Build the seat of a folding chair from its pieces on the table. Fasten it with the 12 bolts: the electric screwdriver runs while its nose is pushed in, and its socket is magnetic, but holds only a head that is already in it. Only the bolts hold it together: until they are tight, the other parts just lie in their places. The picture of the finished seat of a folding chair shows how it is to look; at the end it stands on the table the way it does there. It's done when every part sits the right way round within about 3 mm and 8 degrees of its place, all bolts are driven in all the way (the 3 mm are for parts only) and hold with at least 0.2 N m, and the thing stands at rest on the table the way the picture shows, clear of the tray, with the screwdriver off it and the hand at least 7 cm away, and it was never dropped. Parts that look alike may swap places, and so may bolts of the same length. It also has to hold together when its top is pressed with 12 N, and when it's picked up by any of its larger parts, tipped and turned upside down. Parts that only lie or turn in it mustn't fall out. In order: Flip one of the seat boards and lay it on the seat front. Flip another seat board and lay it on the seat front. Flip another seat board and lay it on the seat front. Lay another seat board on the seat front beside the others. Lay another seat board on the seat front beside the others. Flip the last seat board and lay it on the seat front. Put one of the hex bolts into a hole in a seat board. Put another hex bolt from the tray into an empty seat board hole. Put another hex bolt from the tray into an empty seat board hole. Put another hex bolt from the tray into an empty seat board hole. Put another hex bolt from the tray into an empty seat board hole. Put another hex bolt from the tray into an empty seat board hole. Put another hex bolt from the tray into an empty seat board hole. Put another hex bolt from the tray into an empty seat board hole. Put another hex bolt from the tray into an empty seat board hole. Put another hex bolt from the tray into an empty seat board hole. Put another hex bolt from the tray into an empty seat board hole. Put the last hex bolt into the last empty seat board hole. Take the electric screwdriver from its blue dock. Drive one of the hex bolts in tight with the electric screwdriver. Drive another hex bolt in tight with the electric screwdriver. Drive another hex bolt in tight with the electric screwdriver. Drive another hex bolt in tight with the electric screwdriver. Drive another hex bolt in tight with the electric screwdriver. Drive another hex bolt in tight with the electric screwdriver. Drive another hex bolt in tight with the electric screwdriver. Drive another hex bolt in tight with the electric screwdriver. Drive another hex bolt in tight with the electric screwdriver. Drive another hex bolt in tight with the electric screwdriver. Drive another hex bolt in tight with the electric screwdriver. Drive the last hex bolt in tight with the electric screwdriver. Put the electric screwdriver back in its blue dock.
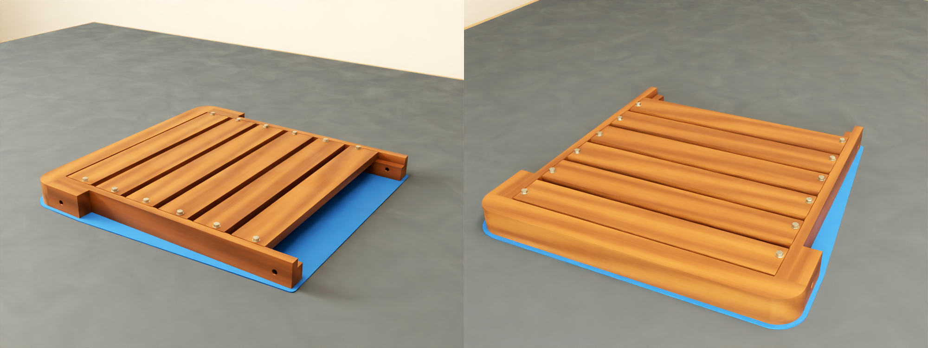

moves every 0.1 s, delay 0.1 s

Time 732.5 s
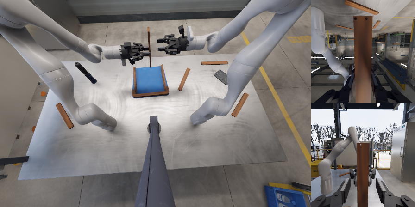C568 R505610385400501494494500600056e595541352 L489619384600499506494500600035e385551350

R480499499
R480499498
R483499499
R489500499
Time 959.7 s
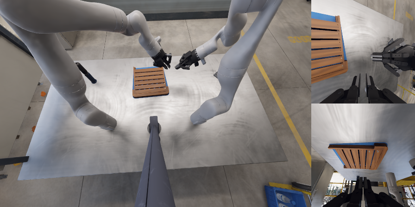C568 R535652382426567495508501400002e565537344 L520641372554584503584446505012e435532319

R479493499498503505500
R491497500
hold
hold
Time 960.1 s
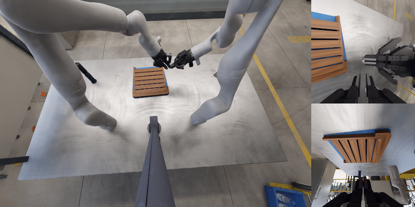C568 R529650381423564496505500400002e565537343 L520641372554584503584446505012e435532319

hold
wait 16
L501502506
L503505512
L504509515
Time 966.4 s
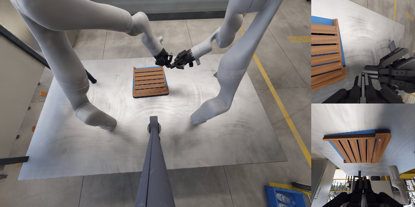C568 R529650382423564496505500400009e565537343 L523646379553584503584446505005e439535326

hold
hold
hold
R502499500
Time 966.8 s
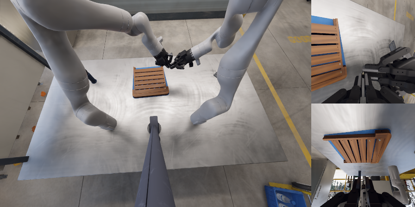C568 R529650382423564496505500400010e565537343 L523646379553584503584447505005e439536326

R508497500
R518496502501500499500 L500502500500500501500
R532499504502498496500 L499510501500499504500
R543504506503496494500 L498521503499499510500
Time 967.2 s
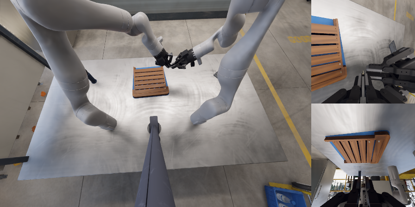C568 R535649382424565496506501400010e567536343 L523647379553585503585447505005e440536326

R548511508504495492500 L496535504498499516500
R549516509504495490500e505507515 L495545504498499521500
R551519510504494488500 L493553504498498525500
R552520511505494487500 L492555504499498526500
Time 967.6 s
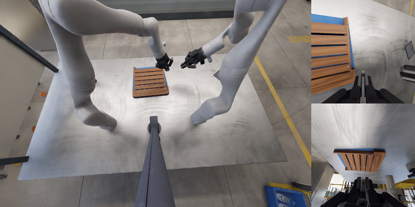C568 R555653385433574496513506401010e571539348 L521662380530595500595470508005e458545331

R551522512505494487500 L492552503499498523500
R550522512505494487500 L494545502500499517500
R550521511505494487500 L497531501500499510500
R551520511505493488500e505509515 L499519499
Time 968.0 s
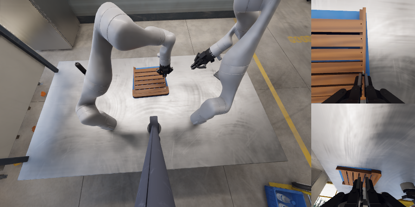C568 R574661390446584496522509403010e573541353 L518681382504600499599497510005e474556333

R551520511505493488500 L500507501
R552520510504493487500
R551520510503493487500
R550520509502493487500
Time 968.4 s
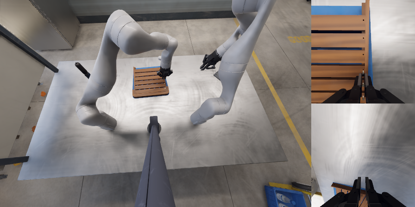C568 R599671395465594497535511407010e577547362 L518686382500600499599500511005e478559334

R550520509502493487500e504514518
R551520510503493487500
R551520510503493487500
R551520510503493487500
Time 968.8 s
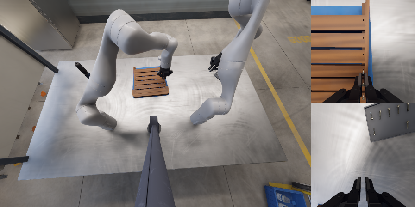C568 R620680399482598498546506412010e581553370 L518686382500600499599500511005e477559334

R546520509502493489500
R539519506502495490500
R524516504502497493500e504511510
R511512502501498497500
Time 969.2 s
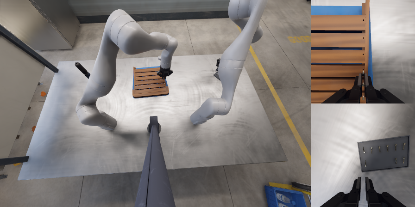C568 R637687402496600499554501416010e585558374 L518686382500600499599500511005e477559334

R503506501
hold
hold
hold
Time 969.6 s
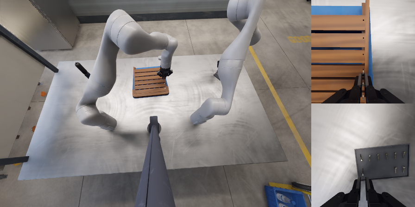C568 R640690402499600500556501417010e586560376 L518686382500600499599500511005e477559334

hold
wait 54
R501501500 L500501500
R504502501 L500503499
R510505501500501499500 L500506499
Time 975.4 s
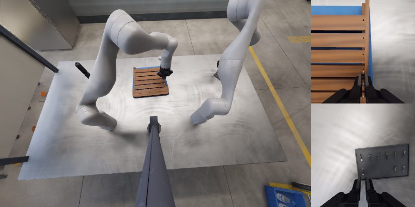C568 R640690402499600500556501417010e586560377 L518686382500600499599500511005e478559334

R517508502 L501507499
R520510502 L501506500
R519511503501501500500 L500505500
R515511503 L500503500
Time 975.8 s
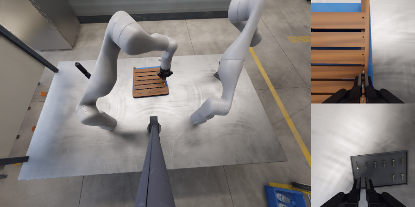C568 R646693403500600500555500416010e590563379 L518688381500600499599500511005e478560334

R509511501 L500502500
R503508501
R501505500
R500503499
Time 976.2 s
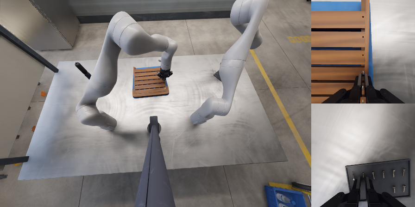C568 R651698404500600501554501416010e595567381 L518689382500600499599500511005e479561335

hold
hold
R500501500500500500490
hold
